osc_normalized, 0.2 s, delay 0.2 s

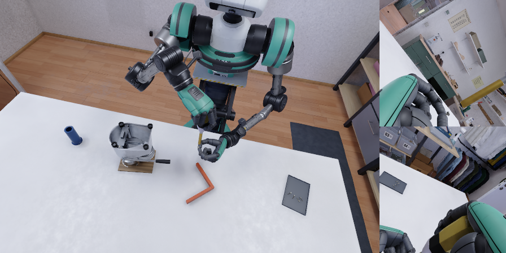R 519 -22 340, 11 13 -99, 45 88 16, 26, tips 15 23 124, 24 65 125, 6 64 125, -10 43 56, -22 42 51. L 521 -30 185, 25 -95 19, -96 -26 -3, 0, tips 18 -41 105, 19 -53 107, 7 -45 63, -10 -43 56, -22 -42 51. Base. Camera 925 -1 851, -60 -9 -80, -22 97 5

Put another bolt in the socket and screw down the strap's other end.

[0.002, -0.001, -0.004, -0.001, 0.000, 0.004, 0.76, 0.000, 0.000, 0.000, 0.000, 0.000, 0.000, 0.000, 0.000, 0.000, 0.000, 0.000, 0.000, 0.000, 0.000, 0.000, 0.000, 0.000, 0.000, 0.000, 0.000, 0.000, 1.00, 0.000, 0.000, 0.000, 0.000, 0.000, 0.000, 0.000, 0.000, 0.000, 0.000, 0.000, 0.000, 0.000, 0.000, 0.000, 0.000, 0.000, 0.000]
